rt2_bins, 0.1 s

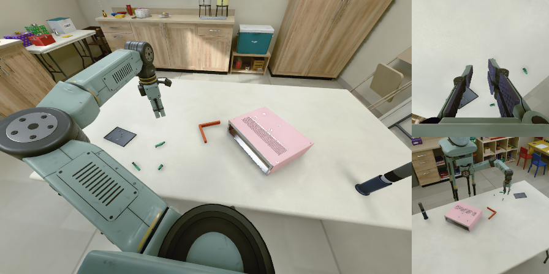R 718 300 168, 0 0 -100, -84 -54 0, 30. Base. Camera 233 10 575, 65 9 -75, 13 -99 0

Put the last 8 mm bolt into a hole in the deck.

0 124 146 128 129 128 138 191 128 128 128
